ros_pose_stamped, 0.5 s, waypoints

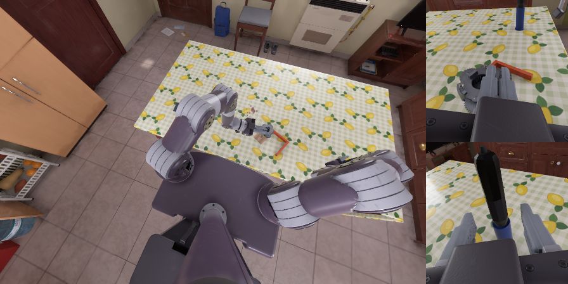R 390 -578 172, 63 -74 -24, -76 -65 0, 64. L 444 -133 145, 19 -96 -20, -96 -13 -26, 6. Base. Camera -4 17 889, 35 13 -93, 35 -94 0
right_pose: {position: {x: 0.3902, y: -0.5776, z: 0.1721}, orientation: {x: 0.715, y: -0.332, z: 0.559, w: 0.258}}
right_gripper: {position: 0.0638}
left_pose: {position: {x: 0.4437, y: -0.1325, z: 0.1446}, orientation: {x: 0.528, y: -0.569, z: 0.537, w: 0.330}}
left_gripper: {position: 0.0061}
base: {forward: 0.0000, left: 0.0000, turn_left: 0.000}

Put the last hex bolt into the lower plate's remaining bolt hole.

right_pose: {position: {x: 0.3903, y: -0.5776, z: 0.1721}, orientation: {x: 0.715, y: -0.332, z: 0.559, w: 0.259}}
left_pose: {position: {x: 0.4423, y: -0.1320, z: 0.1404}, orientation: {x: 0.528, y: -0.570, z: 0.537, w: 0.329}}
left_gripper: {position: 0.0004}
